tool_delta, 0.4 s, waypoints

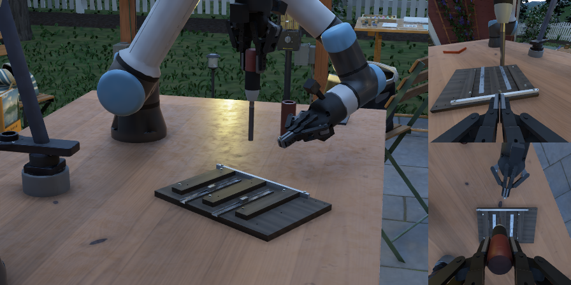R 81 278 1397, 1 100 1, 72 0 -69, 31. L 167 466 1453, -75 35 -56, -59 0 80, 2. Camera 1324, 0 31 95, 100 0 0

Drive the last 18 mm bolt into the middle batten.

R543501486501500500479 L489530469498526499498
